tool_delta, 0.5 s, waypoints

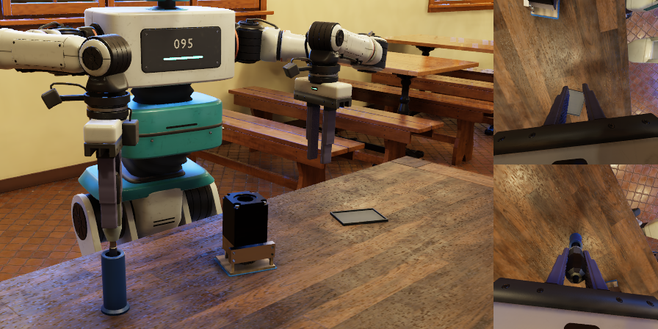R -212 382 976, -1 100 0, 1 0 100, 30. L 166 383 1363, 0 100 0, -63 0 78, 30. Base. Camera 1311, 1 29 96, 100 -2 0

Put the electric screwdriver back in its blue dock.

R500499533500500500470 L500500500 B500500500
